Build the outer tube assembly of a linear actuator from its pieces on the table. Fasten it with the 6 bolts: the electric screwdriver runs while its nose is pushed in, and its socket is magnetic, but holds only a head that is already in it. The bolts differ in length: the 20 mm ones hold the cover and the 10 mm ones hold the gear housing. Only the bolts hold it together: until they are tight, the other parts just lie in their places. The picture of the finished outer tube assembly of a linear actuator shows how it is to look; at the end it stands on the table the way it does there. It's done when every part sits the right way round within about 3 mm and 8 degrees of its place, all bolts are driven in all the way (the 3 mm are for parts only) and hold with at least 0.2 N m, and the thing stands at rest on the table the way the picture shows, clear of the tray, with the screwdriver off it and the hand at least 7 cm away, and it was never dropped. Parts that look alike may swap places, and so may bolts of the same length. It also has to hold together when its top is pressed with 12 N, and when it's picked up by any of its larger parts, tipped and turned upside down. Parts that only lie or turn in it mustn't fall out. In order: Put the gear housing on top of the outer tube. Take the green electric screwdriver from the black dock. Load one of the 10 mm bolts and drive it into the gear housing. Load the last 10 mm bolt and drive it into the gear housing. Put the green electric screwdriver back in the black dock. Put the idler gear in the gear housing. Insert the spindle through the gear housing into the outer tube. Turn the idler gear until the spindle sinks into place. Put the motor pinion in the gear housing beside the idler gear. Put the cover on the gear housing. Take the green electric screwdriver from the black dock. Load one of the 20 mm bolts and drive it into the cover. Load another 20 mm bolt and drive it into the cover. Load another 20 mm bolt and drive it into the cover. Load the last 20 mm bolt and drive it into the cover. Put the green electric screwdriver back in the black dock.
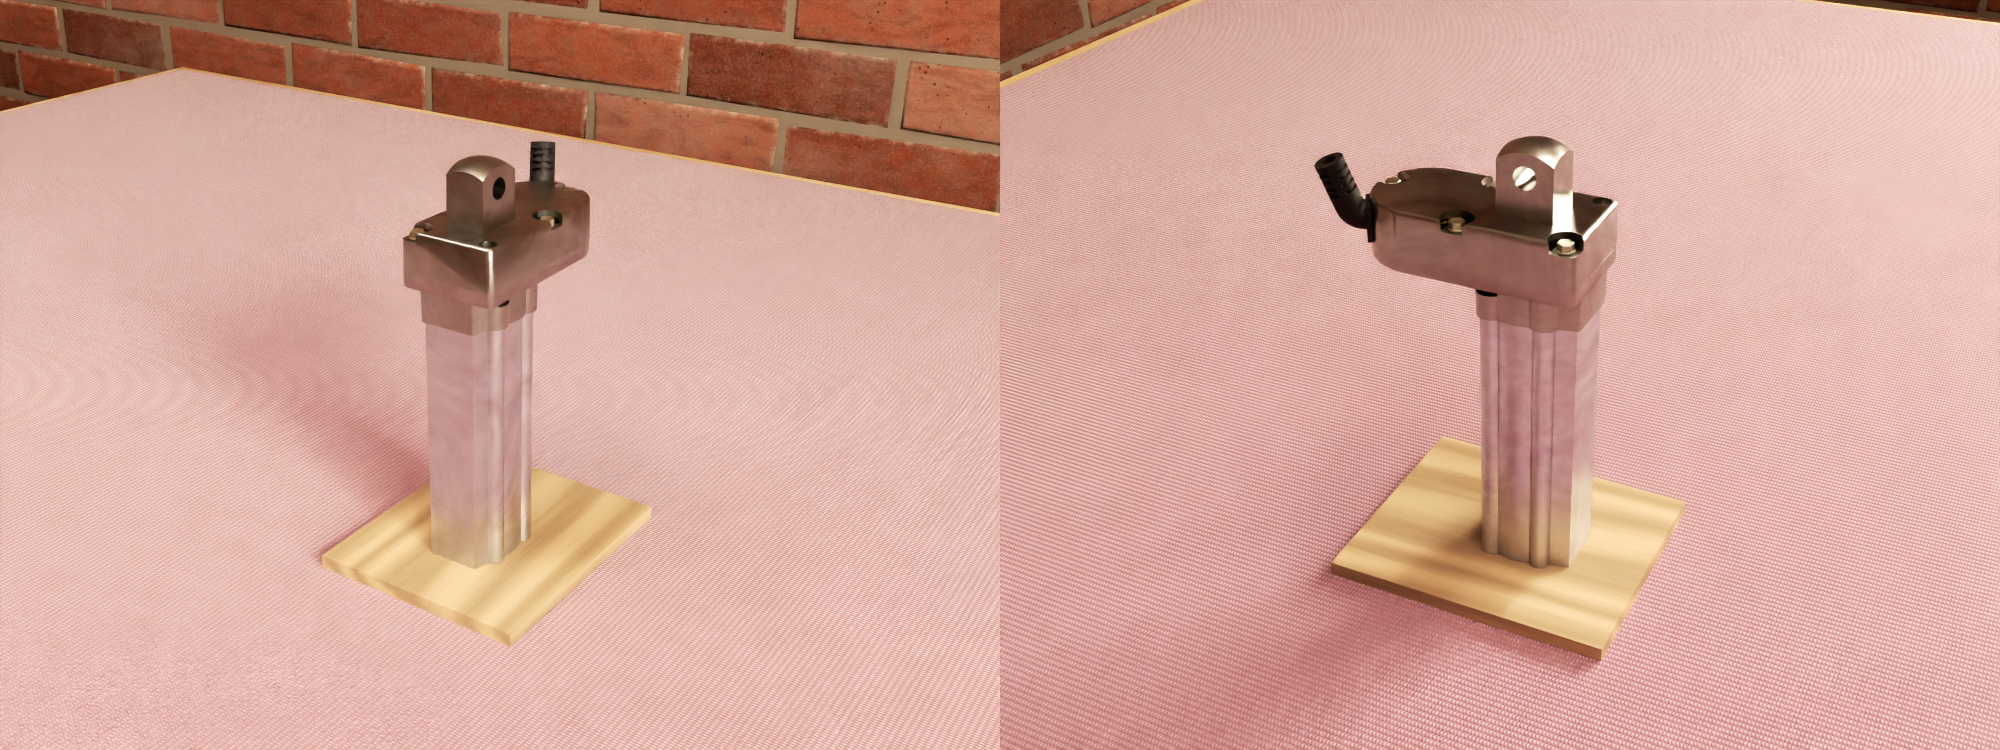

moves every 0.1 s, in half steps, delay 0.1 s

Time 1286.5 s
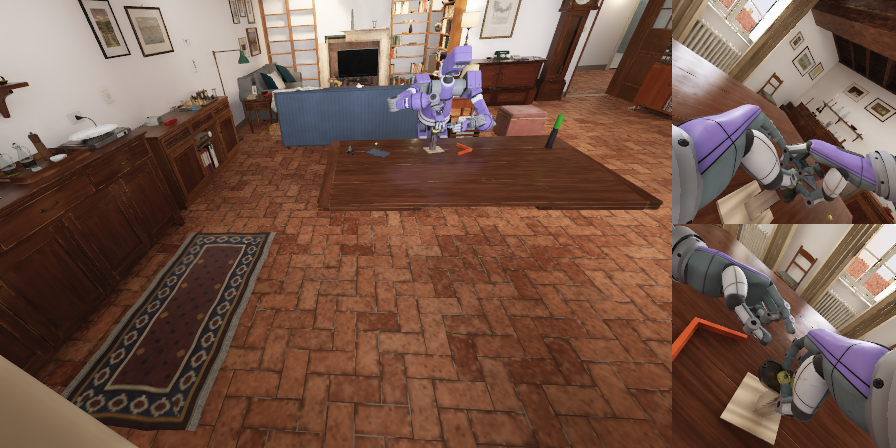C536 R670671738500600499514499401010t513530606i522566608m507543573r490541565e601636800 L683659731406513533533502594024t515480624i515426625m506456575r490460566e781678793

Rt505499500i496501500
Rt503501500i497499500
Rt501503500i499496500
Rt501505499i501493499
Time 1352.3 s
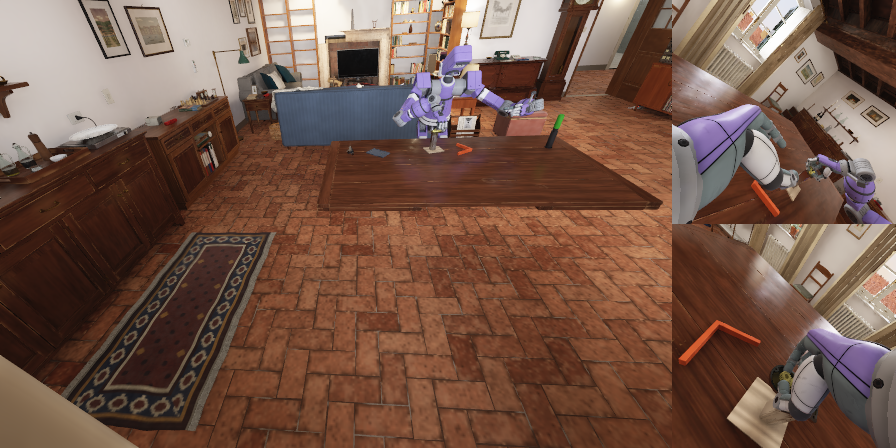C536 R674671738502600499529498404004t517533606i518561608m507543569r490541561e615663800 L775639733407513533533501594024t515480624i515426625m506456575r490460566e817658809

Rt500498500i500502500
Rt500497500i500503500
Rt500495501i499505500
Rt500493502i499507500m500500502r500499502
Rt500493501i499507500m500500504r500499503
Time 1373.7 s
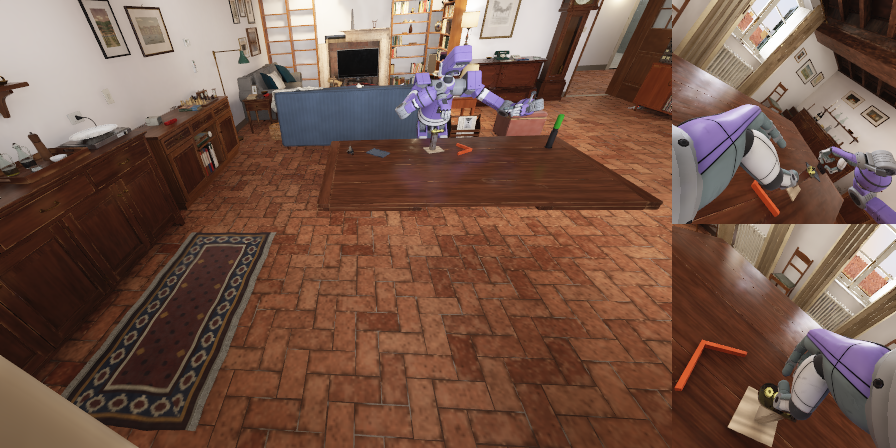C536 R677653739500600499511499401001t517534606i518557608m507543574r490540566e616646789 L775639733407513533533501594024t515480624i515426625m506456575r490460566e817658809

Rt500499499i500498499
Rt501503498i501495497m500500498r500500498
R502504499500504500500t501507496i502491495m500500497r500500497e496494502
R502514499500510500500t502509495i502491495m500500497r500500497
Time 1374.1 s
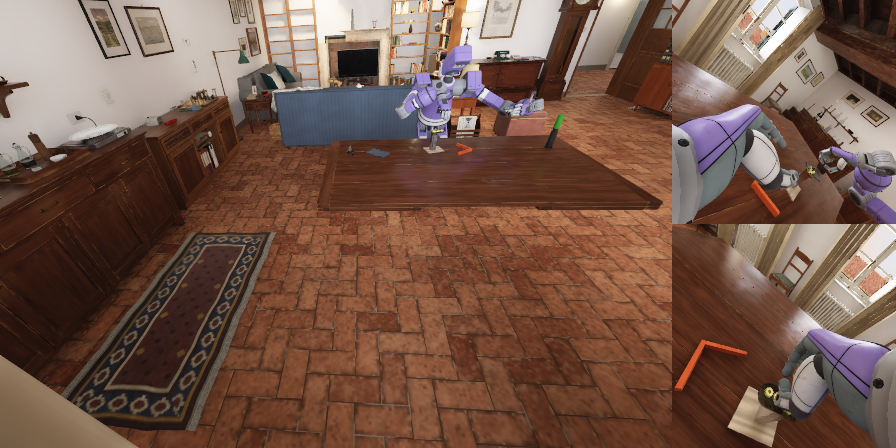C536 R677653739500600499511499401000t517536606i519555607m507543574r490540566e616646789 L775639733407513533533501594024t515480624i515426625m506456575r490460566e817658809

R504524498500516500500t501506497i501495498m500500497r500500497e497494499
R507538496500524500500t500498502i499506503m500500503r500500502e497494499
R506544495500530500500r500500503e501492497
R506548495500530500500
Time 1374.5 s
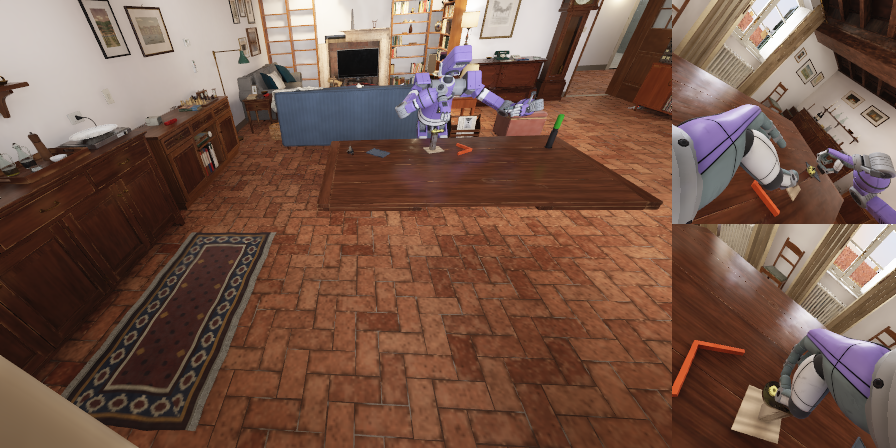C536 R678658739500600499499499400000t518540604i520551606m507543571r490540563e616645789 L775639733407513533533501594024t515480624i515426625m506456575r490460566e817658809

R504544496500524500500e511514495
R504540498500516500500i499500500
R502532499500510500500
R500520500
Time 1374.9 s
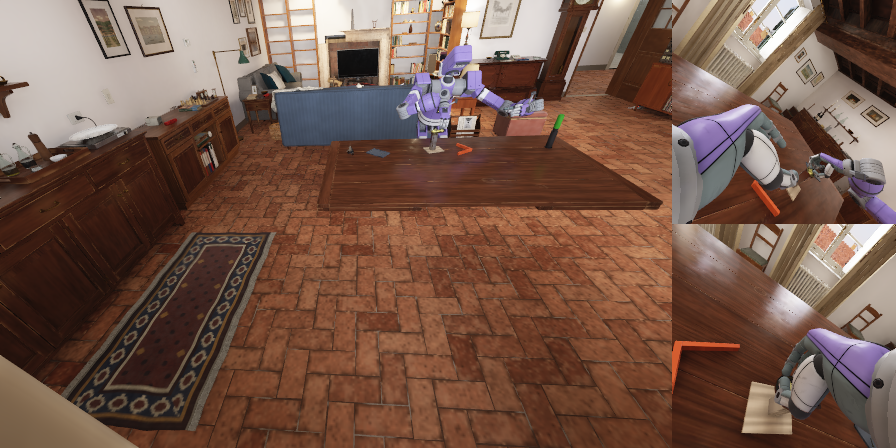C536 R679668738500600500481499402000t518538606i519556608m507543575r490540566e618647788 L775639733407513533533501594024t515480624i515426625m506456575r490460566e817658809

R500510500
R500504500
hold
hold
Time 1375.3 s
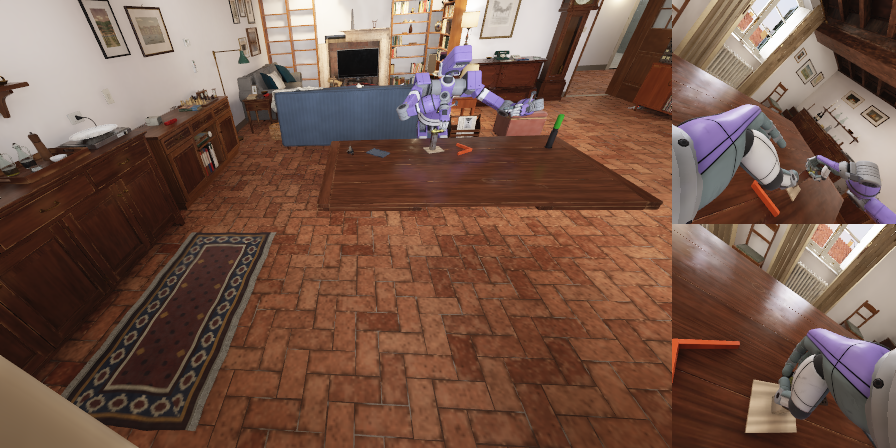C536 R679671738500600500479500402000t518537606i519556608m507543575r490540566e618649789 L775639733407513533533501594024t515480624i515426625m506456575r490460566e817658809

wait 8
R497500499
hold
R496500500
R496500502
R496500502
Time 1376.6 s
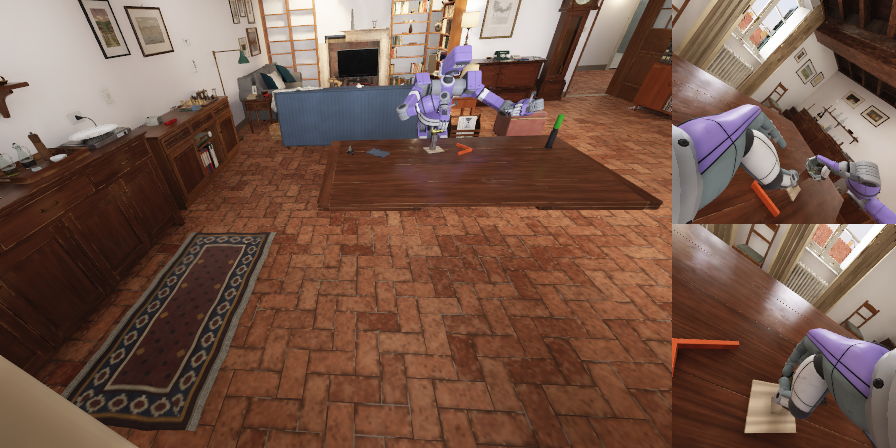C536 R679671738500600500479500402000t518537606i519556608m507543575r490540566e618649789 L775639733407513533533501594024t515480624i515426625m506456575r490460566e817658809

R496502502
R496502502
R496500502
hold
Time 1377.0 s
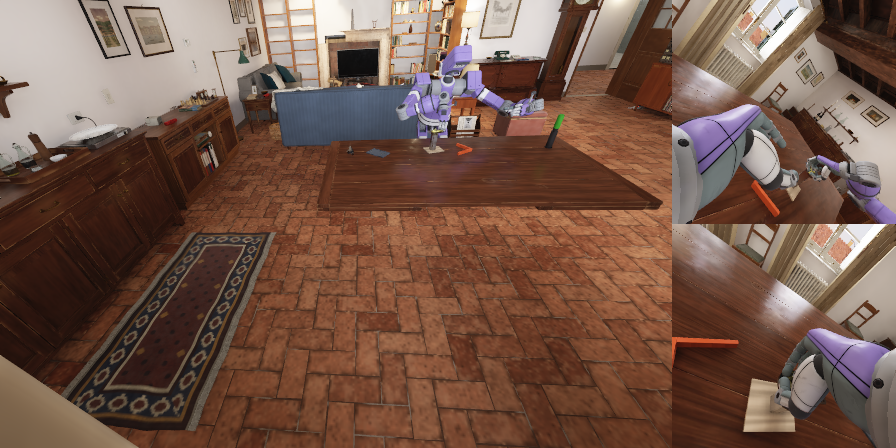C536 R678671738500600500479500402000t518537606i519556608m507543575r490540566e617649790 L775639733407513533533501594024t515480624i515426625m506456575r490460566e817658809

R496500500
hold
R496500502
R498500501
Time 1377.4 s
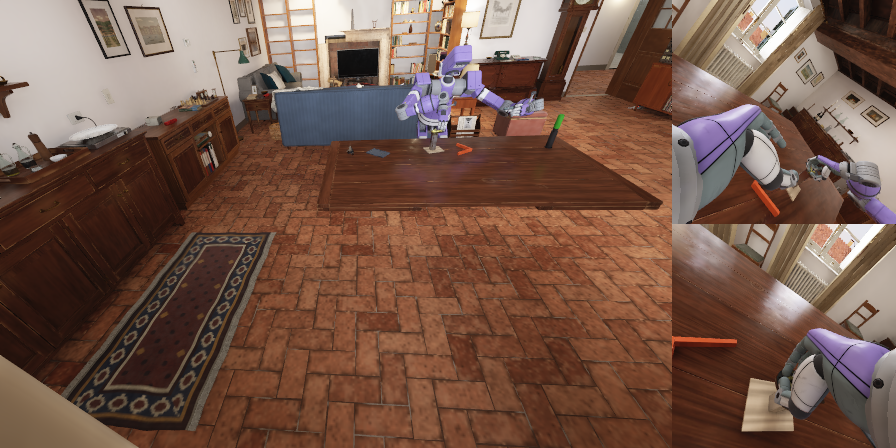C536 R677671738500600500479500402000t518537606i519556608m507543575r490540566e616649790 L775639733407513533533501594024t515480624i515426625m506456575r490460566e817658809

R498500501
R496500500
hold
hold
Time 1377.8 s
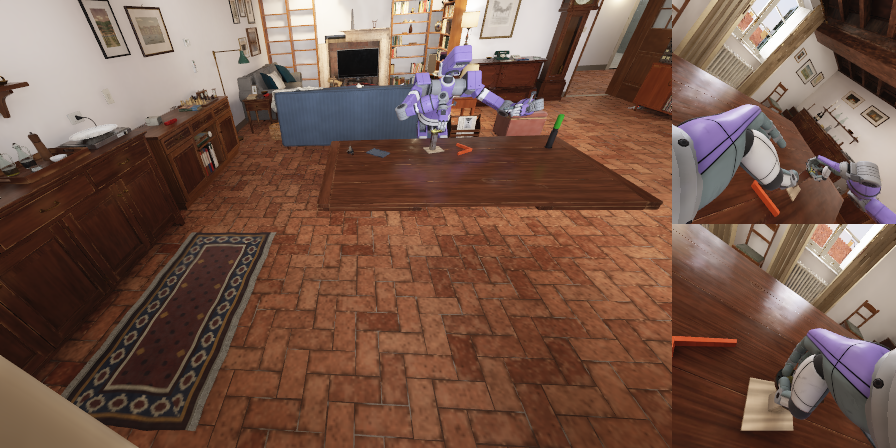C536 R677671738500600500479500402000t518537606i519556608m507543575r490540566e616649790 L775639733407513533533501594024t515480624i515426625m506456575r490460566e817658809

hold
hold
Rt499501501
hold
hold
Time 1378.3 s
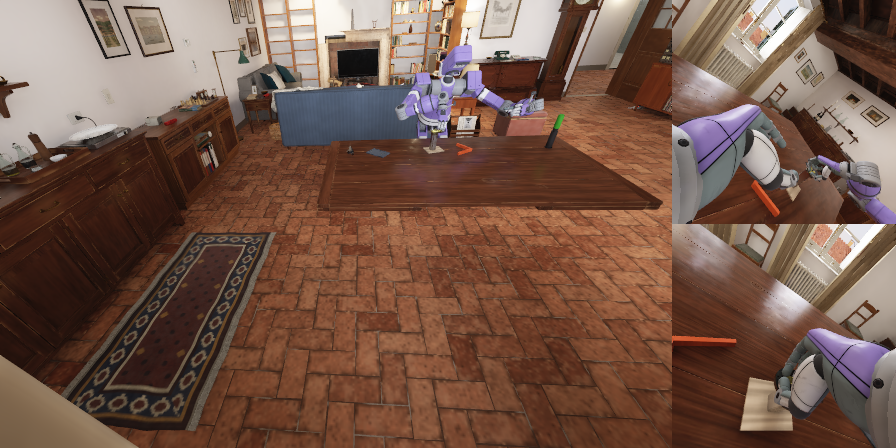C536 R676671738500600500479500402000t518537606i519556608m507543575r490540566e616649791 L775639733407513533533501594024t515480624i515426625m506456575r490460566e817658809

hold
hold
hold
R500496500t499500499
R504480500e501484493
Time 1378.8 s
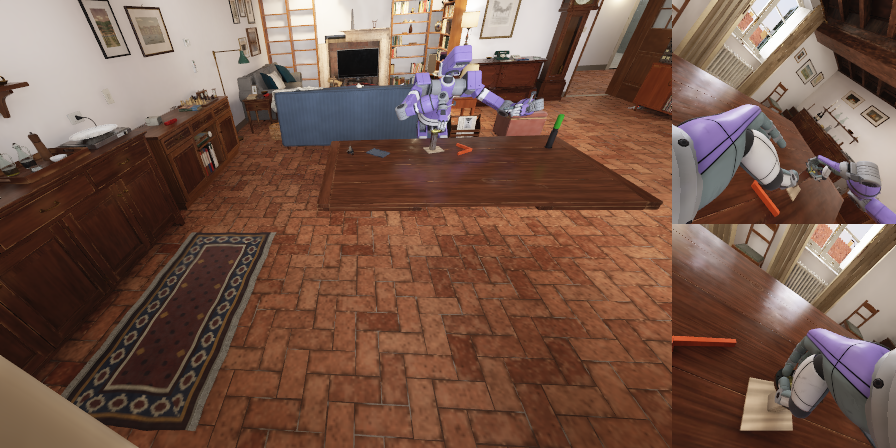C536 R676671738500600500479499402000t518538607i519556608m507543575r490540566e616649790 L775639733407513533533501594024t515480624i515426625m506456575r490460566e817658809

R508460498t499495499i499505500e499460485
R506438499t500490501i499511500e497436481
R502430499t501489501e494426483
R500438500e493432490
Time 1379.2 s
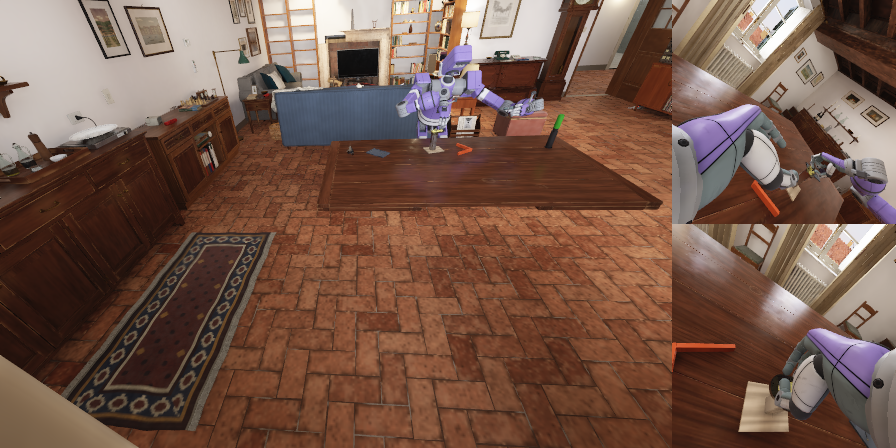C536 R677663738500600499479499402003t517534606i518561608m507543575r490540566e616641788 L775639733407513533533501594024t515480624i515426625m506456575r490460566e817658809

R500456500t500497500e496452496
R500478500
hold
hold
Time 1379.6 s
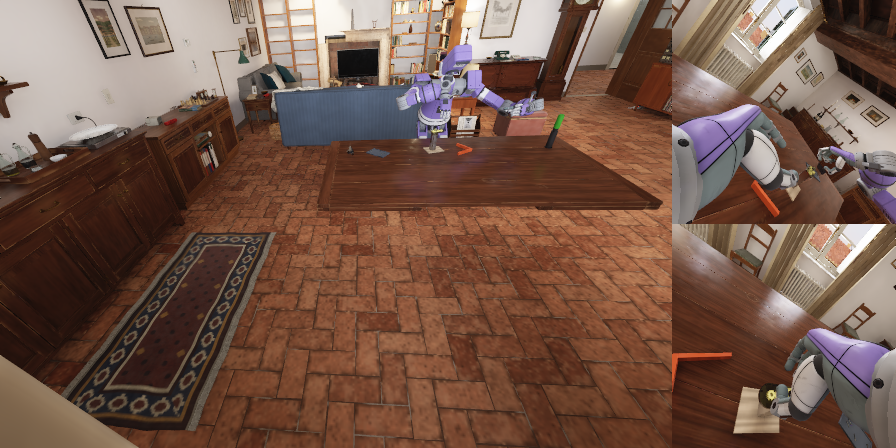C536 R678653738500600499479499402013t517527607i518567608m507543575r490540566e615630786 L775639733407513533533501594024t515480624i515426625m506456575r490460566e817658809

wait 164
Rt500499500i499501501
Rt501494507i498508509
Rt501482516i497522517
Rt499470516i498529515
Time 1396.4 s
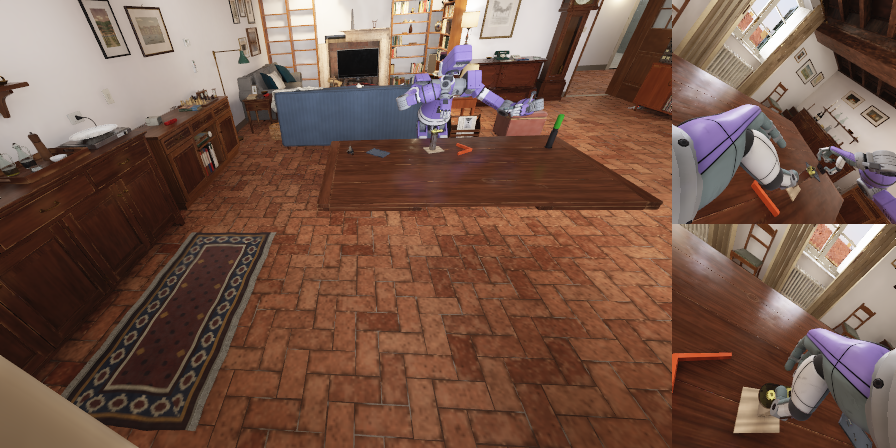C536 R678653738500600500479500402020t518523611i516572614m507543575r490540566e615631786 L775639733407513533533501594024t515480624i515426625m506456575r490460566e817658809

Rt500471509i500528505
Rt498479501
Rt498490499i501507498
Rt498495499
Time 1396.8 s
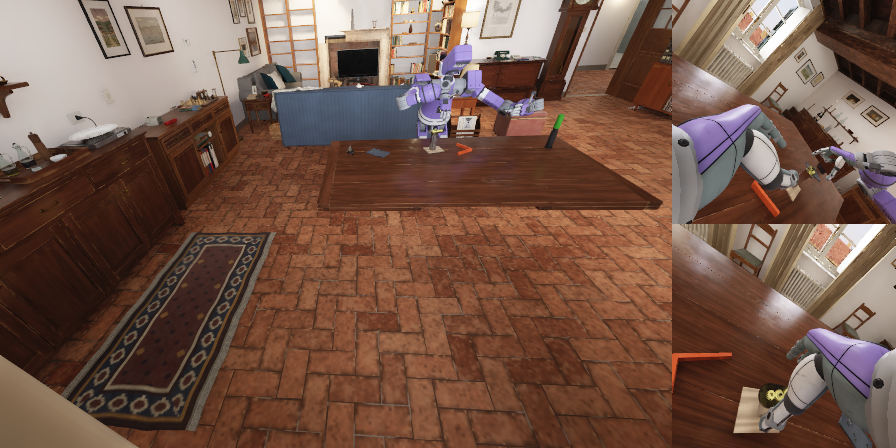C536 R678653738500600500479500402065t517493624i515603624m507543575r490540566e615631786 L775639733407513533533501594024t515480624i515426625m506456575r490460566e817658809

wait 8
Rt500501500i500496501
R487502500499498498500t500506501i500487502
R468508498500498496500t500511501i500482502
R441514498498496492500t500515501i500485501
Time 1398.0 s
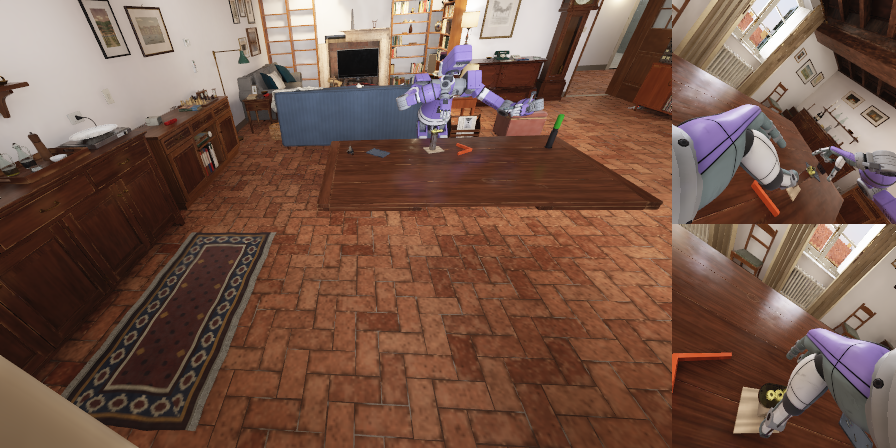C536 R677653738500600499479499402069t515489623i515603624m507543575r490540566e614631787 L775639733407513533533501594024t515480624i515426625m506456575r490460566e817658809

R420520500499496489500t500513500i500488500
R404524500499494489500t500512500i500489500
R398528501498494487500t500513500i500490500e425504597
R395528500499492485500t500512500i500495500
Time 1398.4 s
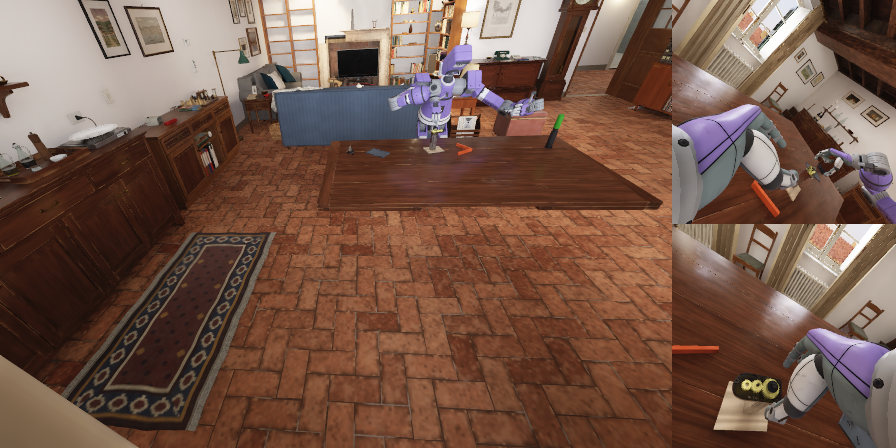C536 R664657738506600499482500402044t515505624i515583625m507543575r490540566e601634800 L775639733406513533533501594024t515480624i515426625m506456575r490460566e817658809

R395526500499492485500t500502500i500497500
R394526499498494487500t500512499i501486498m500500498r500500499
R399526499498494487500t502524495i503473493m500500497r500500497
R399526499498494487500t503532492i504470490m500500497
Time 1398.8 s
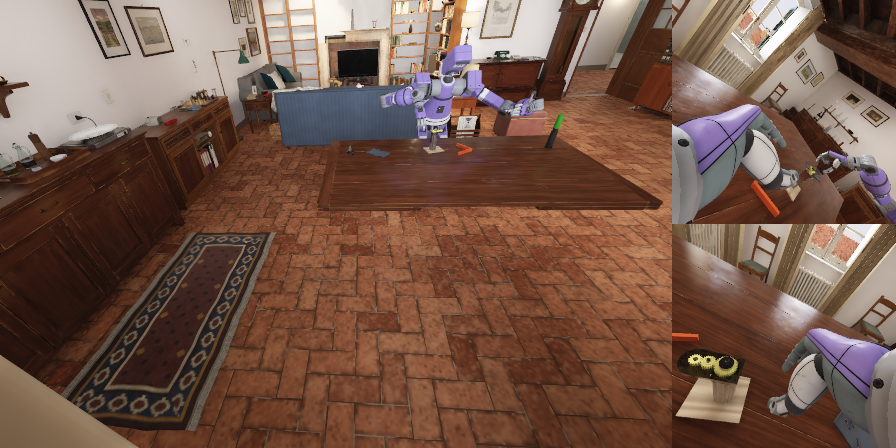C536 R642663738516599499488501401029t515515624i515576626m507543575r490540566e588633821 L775639733406513533533501594024t515480624i515426625m506456575r490460566e817658809

R397528499498494487500t499494501i498512502m500500501r500500501
R394528499500494487500t498482504
R396526498500494487500i497523505
R394528499498494487500r500500501
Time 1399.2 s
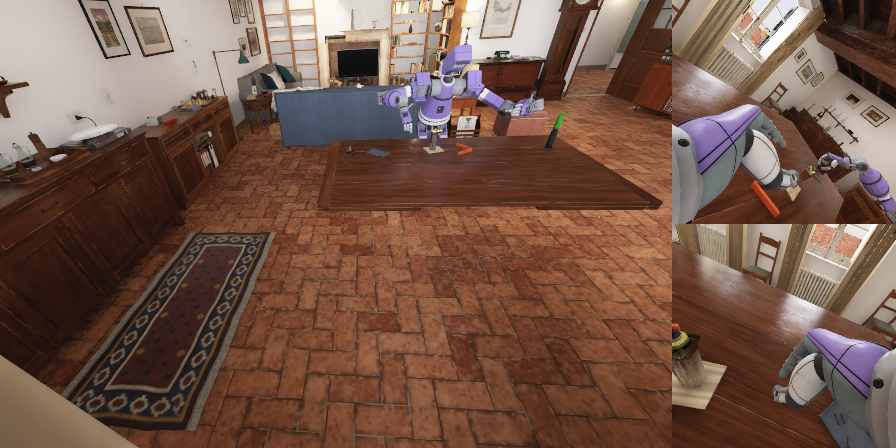C536 R618669737526596500494502400014t515526623i516567625m507543573r490540565e584631833 L775639733406513533533501594024t515480624i515426625m506456575r490460566e817658809

R397528499498494487500
R396528498498492487500
R395530496498492487500e506516472
R398530497498494487500
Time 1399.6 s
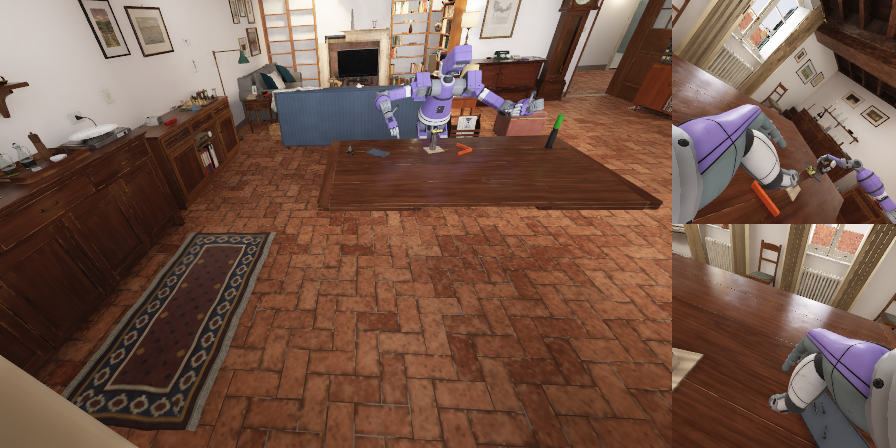C536 R596675737536593501499502400026t515518625i515575625m507543574r490540566e584632834 L775639733406513533533501594024t515480624i515426625m506456575r490460566e817658809

R404526496499494489500
R423522498498494492500
R442518500499496494500
R465510502
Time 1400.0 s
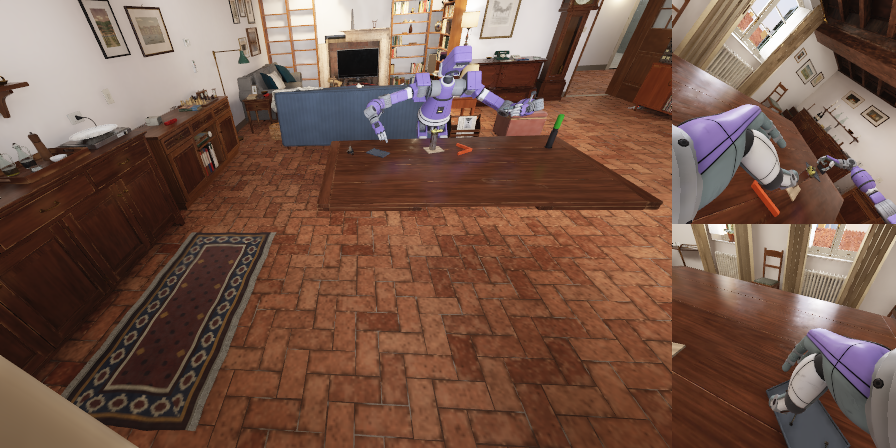C536 R577680736544590502504500400026t515518625i515576625m507543574r490540566e588637822 L775639733407513533533501594024t515480624i515426625m506456575r490460566e817658809

hold
hold
hold
hold
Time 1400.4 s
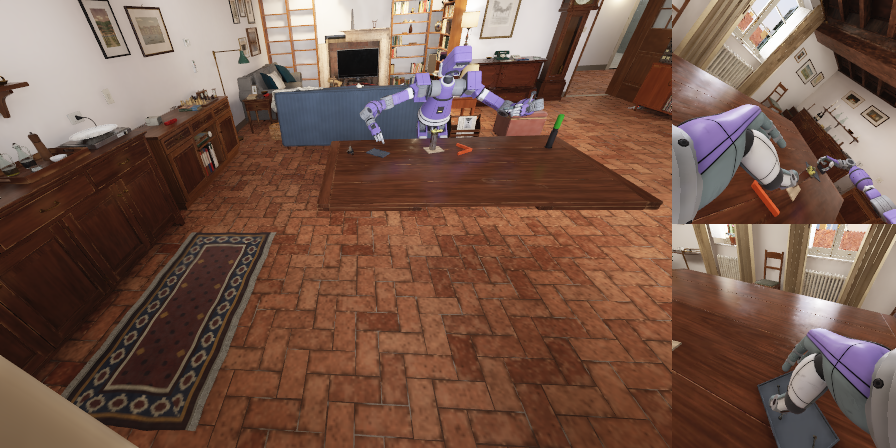C536 R572681736546589502505500400026t515518625i515576625m507543574r490540566e590637817 L775639733407513533533501594024t515480624i515426625m506456575r490460566e817658809

hold
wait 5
B500497500
B500493500
B500488499
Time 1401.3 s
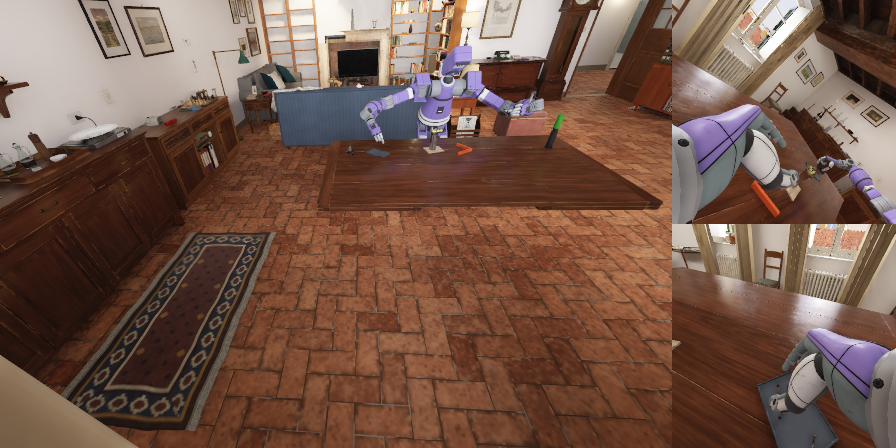C536 R572681736545589502504500400026t515518625i515576625m507543574r490540566e590637817 L775639733406513533533501594024t515480624i515426625m506456575r490460566e817659809

B500484499
B500480499
B499477499
B499473499
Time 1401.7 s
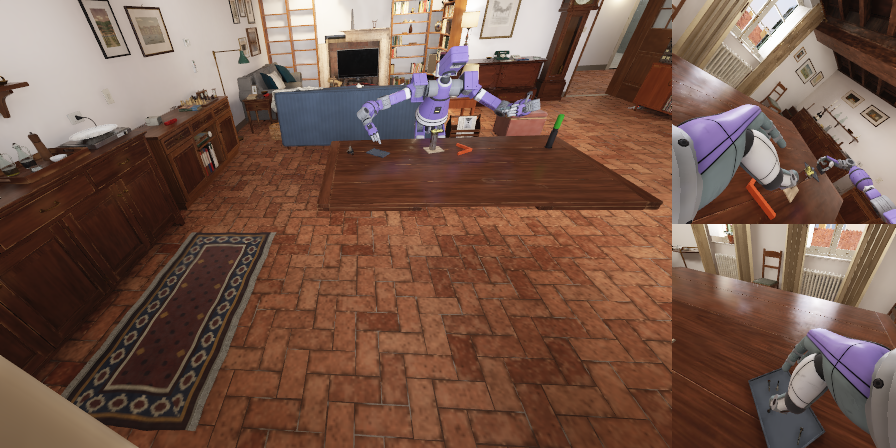C536 R565681737545589502504500400026t515518625i515576625m507543574r490540566e584637818 L768639733407513533534501594024t515480624i515426625m506456575r490460566e811659809

R498502501 B500470499
B500468499
L499500498 B500466498
B499463498
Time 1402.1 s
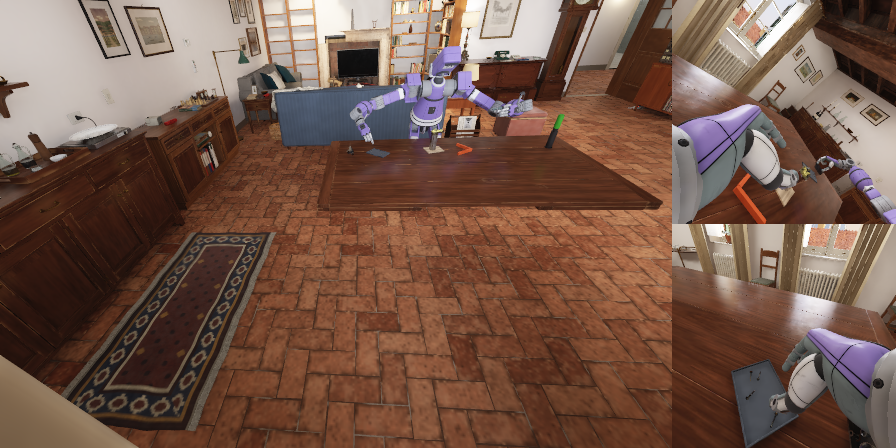C536 R552681738545589502504500400026t515518625i515576625m507543574r490540566e571637819 L755639734407513533534501594024t515480624i515426625m506456575r490460566e798659810

B499462498
B499461499
B500461498
B500462498
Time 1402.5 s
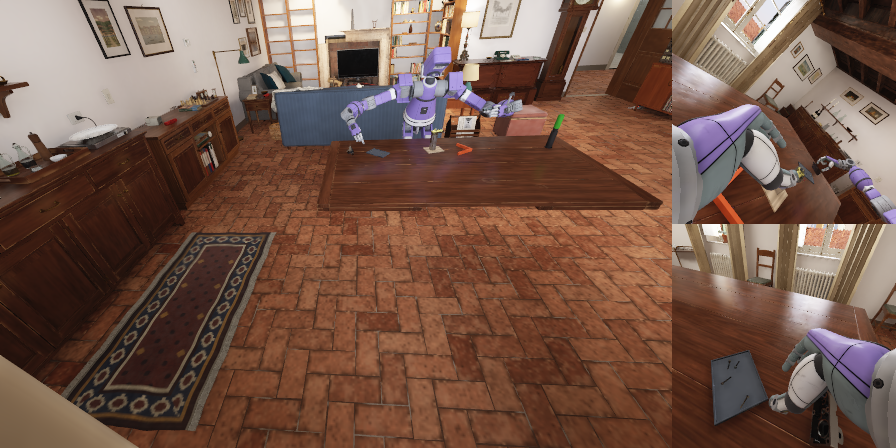C536 R536681740545589502503500400026t515518625i515576625m507543574r490540566e555637822 L738639735407513534534501594024t515480624i515426625m506456575r490460566e782658811

B500463498
B499463499
B499465499
B499467499
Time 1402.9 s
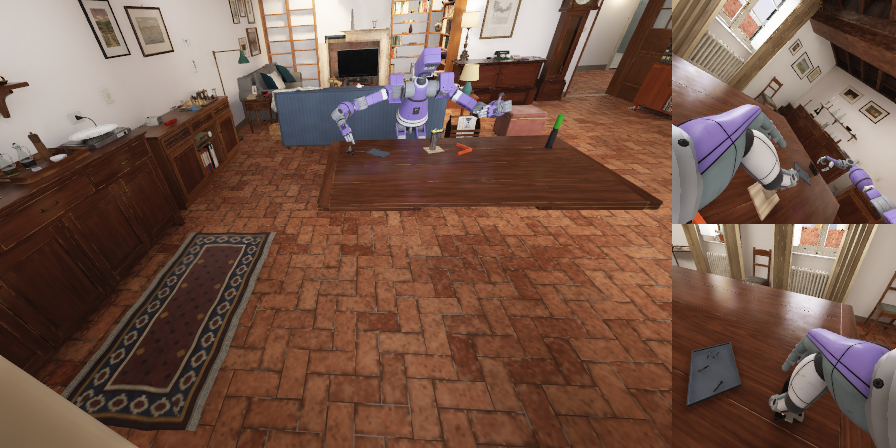C536 R519681742545589501503500400026t515518625i515576625m507543574r490540566e539637823 L722639736407513534535501594024t515480624i515426625m506456575r490460566e765658811

B500470498
B500474498
B500477499
B500480500
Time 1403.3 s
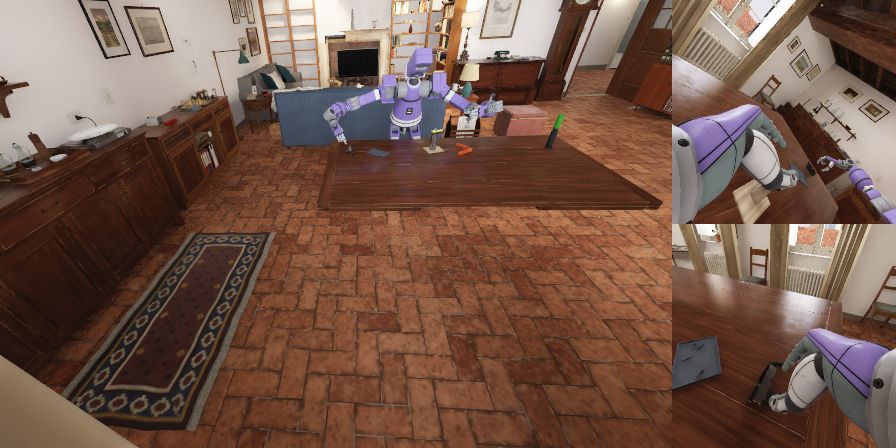C536 R507682744545589501502500400026t515518625i515576625m507543574r490540566e525637825 L709639737407513535535501594024t515480624i515426625m506456575r490460566e752658812

B500485499
B500489499
B500494500
hold
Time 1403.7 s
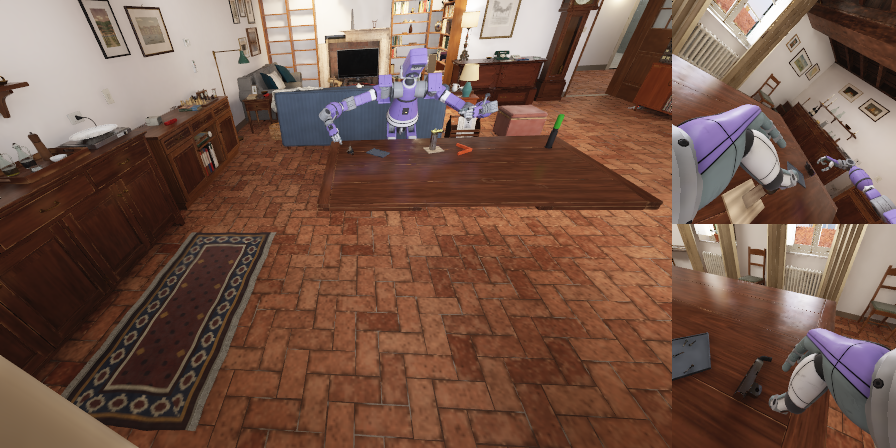C536 R498682745545589501502500400026t515518625i515576625m507543574r490540566e518637826 L700639737407513535536501593024t515480624i515426625m506456575r490460566e745658812

hold
hold
hold
hold
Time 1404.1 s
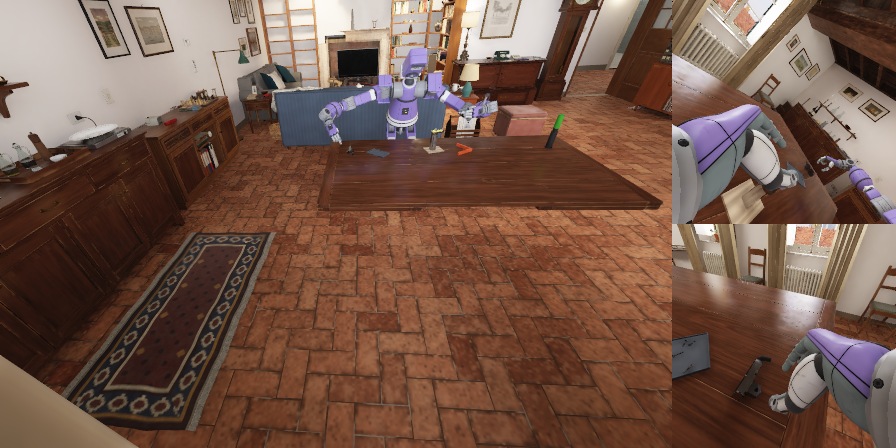C536 R498681745545589501502500400026t515518625i515576625m507543574r490540566e518637826 L701639737407513535535501594024t515480624i515426625m506456575r490460566e745658813

hold
hold
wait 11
R504508500
R511516499
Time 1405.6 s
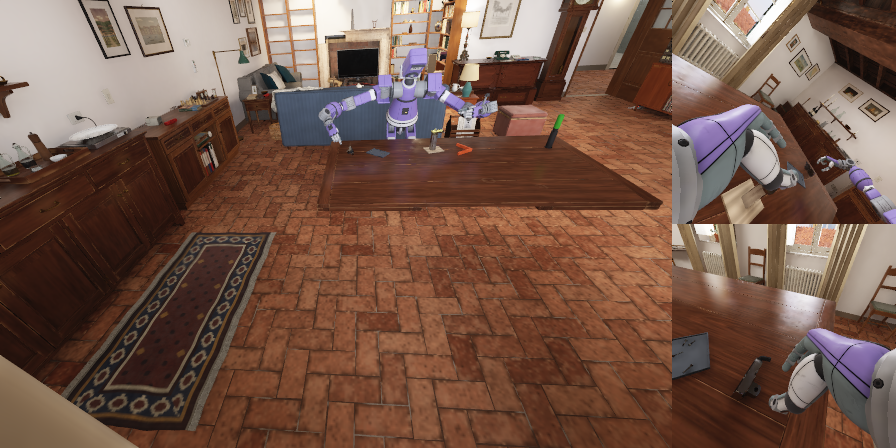C536 R498682745545589501502500400026t515518625i515576625m507543574r490540566e518637826 L700639737407513535535501594024t515480624i515426625m506456575r490460566e745658813

R517528498
R521534498
R522536500
R518528500
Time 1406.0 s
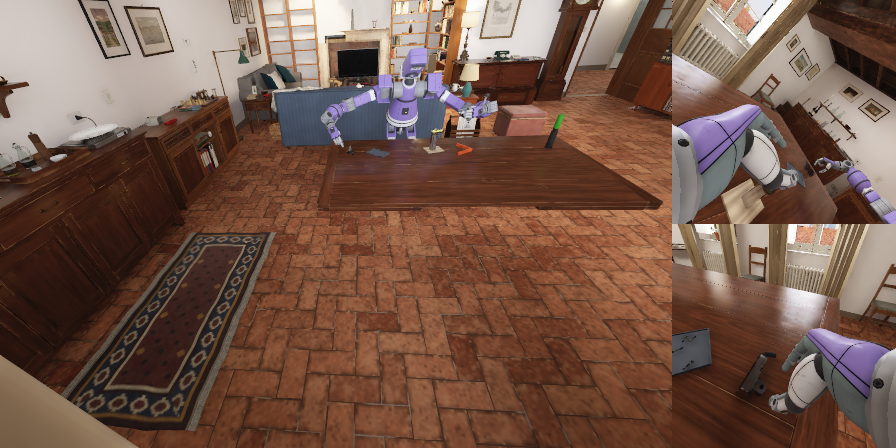C536 R502688745545589501502500400026t515518625i515576625m507543574r490540566e517640828 L700639737407513535535501594024t515480624i515426625m506456575r490460566e745658813

R511516499
R506506499
hold
hold
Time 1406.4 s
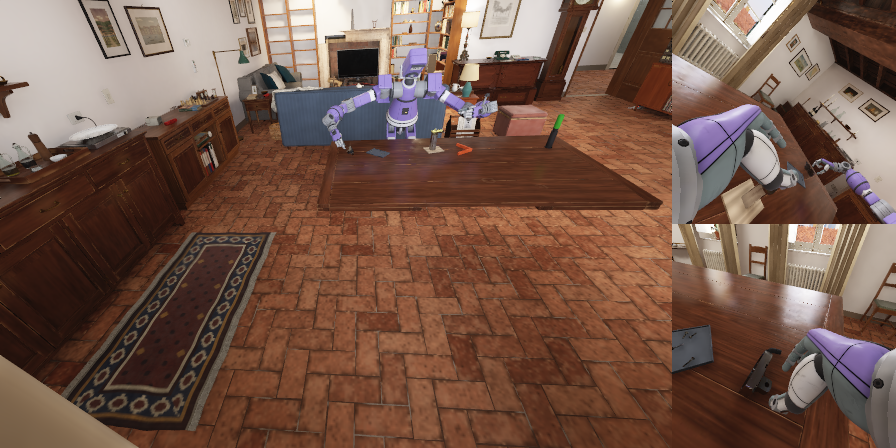C536 R504691745545589501502500400026t515518625i515576625m507543574r490540566e517641830 L700639737407513535535501594024t515480624i515426625m506456575r490460566e745658813

hold
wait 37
R509508500
R521520498
R530530498
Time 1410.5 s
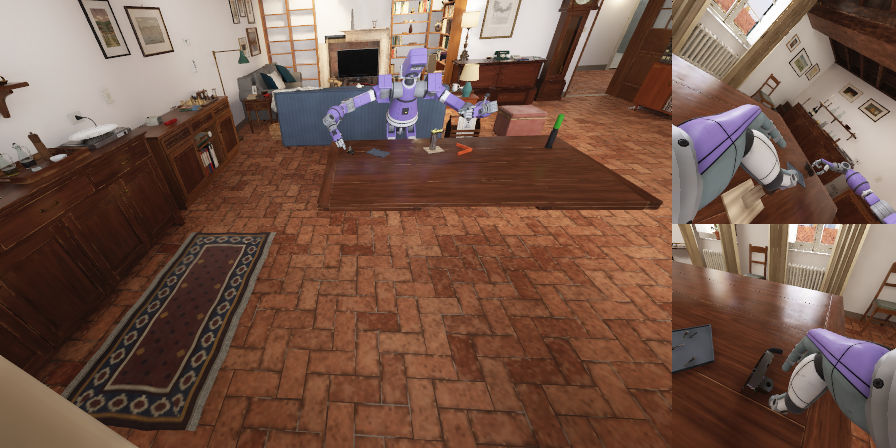C536 R505692745545589501502500400026t515518625i515576625m507543574r490540566e517641831 L700639737407513535535501594024t515480624i515426625m506456575r490460566e745658813

R533534499
R524530499
R513522500
R507514501
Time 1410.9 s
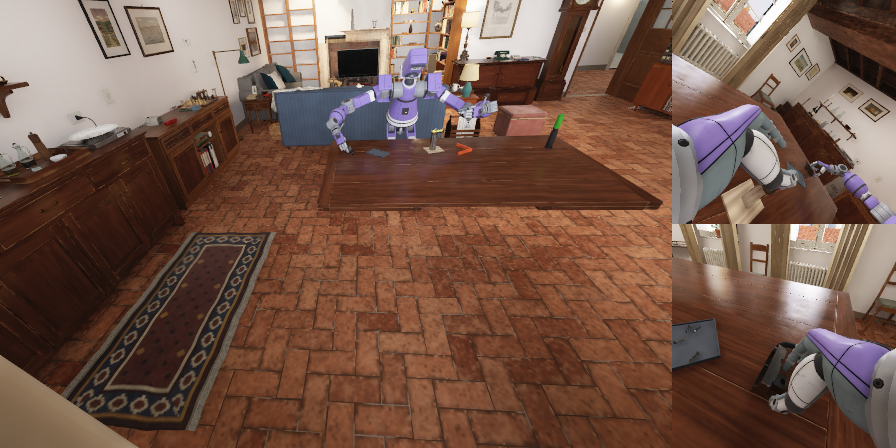C536 R511698744545589501502500400026t515518625i515576625m507543574r490540566e517644833 L700639737407513535535501594024t515480624i515426625m506456575r490460566e745658813

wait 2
R500500500t500502500
Rt500506500i500496500
Rt500506500
Rt500505500i500496500
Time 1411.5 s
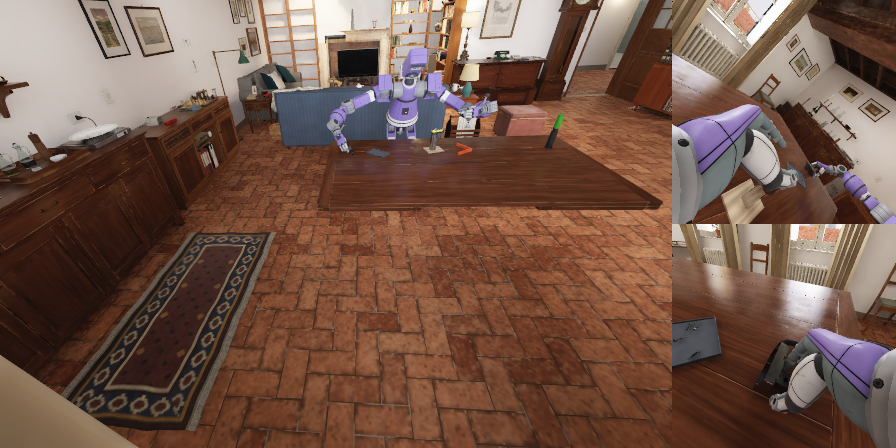C536 R512700745545589501502500400024t515520625i515575625m507543574r490540566e517644834 L700639737407513535535501594024t515480624i515426625m506456575r490460566e745658813

Rt500505500i500496500
Rt500505500i500496500
Rt500505500i500496500
Rt500505500i500496500
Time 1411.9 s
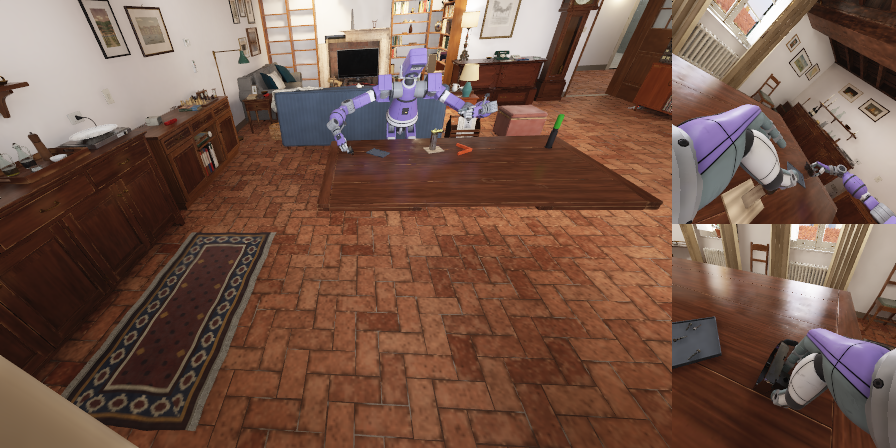C536 R512700745545589501502500400015t515527625i515570625m507543574r490540566e517644834 L700639737407513535535501594024t515480624i515426625m506456575r490460566e745658813

Rt500504500i500496500
Rt500504500i500496500
Ri500495500
Rt500504499i500497499
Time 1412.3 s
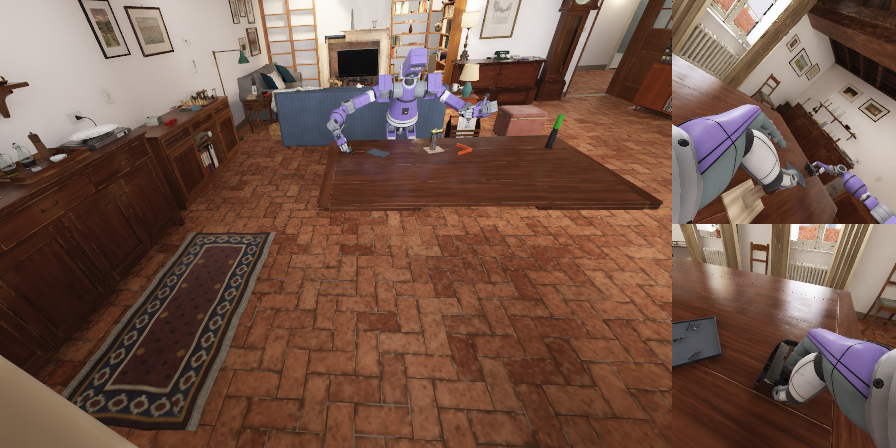C536 R512700745545589501502500400008t515531625i515566626m507543574r490540566e517644834 L700639737407513535535501594024t515480624i515426625m506456575r490460566e745658813

Rt501509497i501492498m500500498r500500498
Rt501513495i502488496m500500497r500500497
Rm500500497
Rt501513496i502487496m500500497r500500497
Rm500500497r500500497
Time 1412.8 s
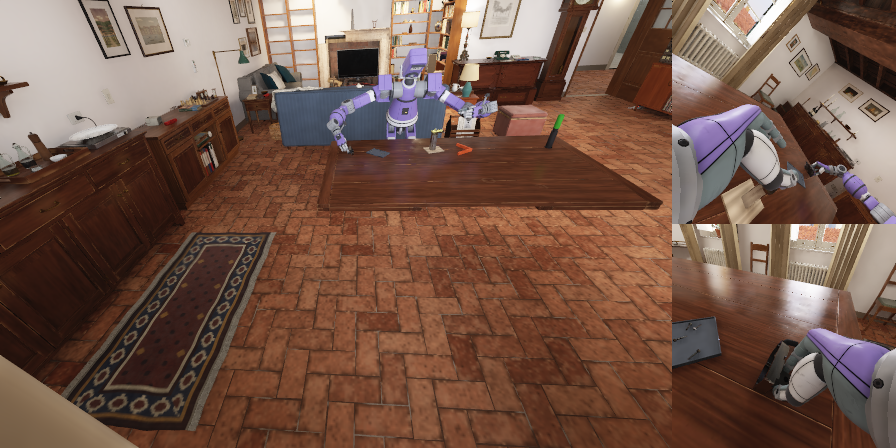C536 R512700745545589501502500400006t515533624i515565625m507543571r490540563e517644834 L700639737407513535535501594024t515480624i515426625m506456575r490460566e745658813

Rm500500497
Rm500500497r500500497
Rm500500497
Rm500500497r500501497
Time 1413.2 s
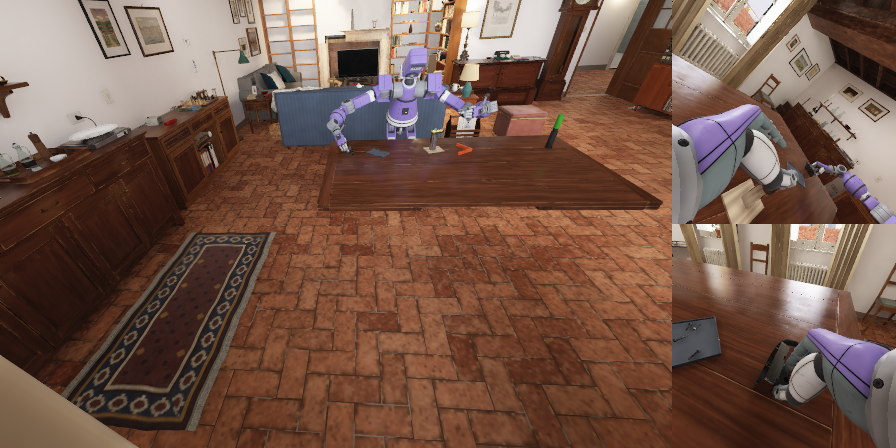C536 R512700745545589501502500400006t515533624i515564625m507543567r490540559e517644834 L700639737407513535535501594024t515480624i515426625m506456575r490460566e745658813

Rm500500497
Rm500501498r500501498
R500488500r500501499
R500472500m500501499
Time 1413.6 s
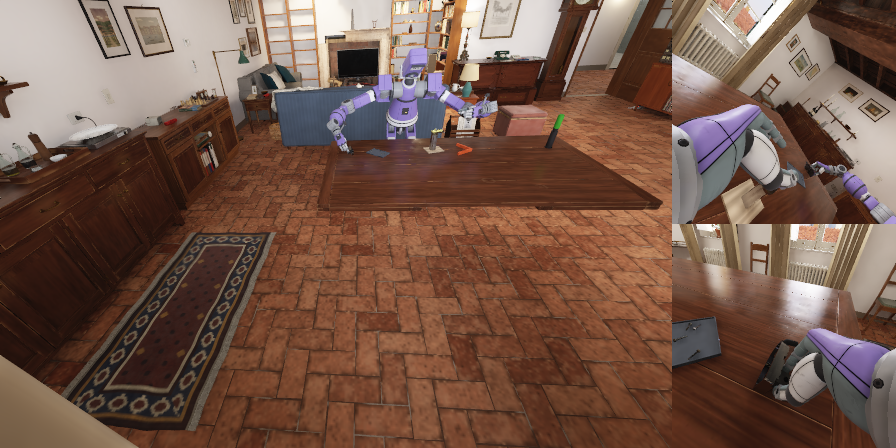C536 R512700745545589501502500400006t515533624i515564625m507544564r490541557e517644834 L700639737407513535535501594024t515480624i515426625m506456575r490460566e745658813

R500458500r500501499
R500450500r500501499
R500450500
R500448500
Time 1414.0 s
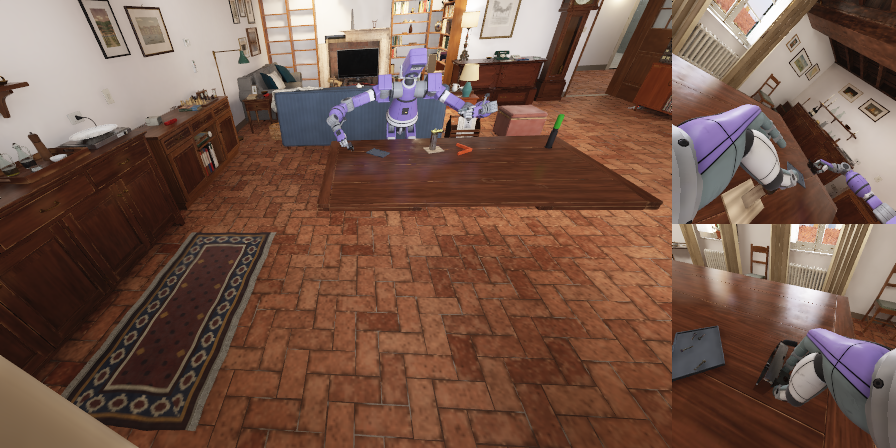C536 R512691745545589501502500400007t515533624i515564625m507545563r490543556e516641835 L700639737407513535535501593024t515480624i515426625m506456575r490460566e745658813

R500452500
R500458500
R500474500
R500490500
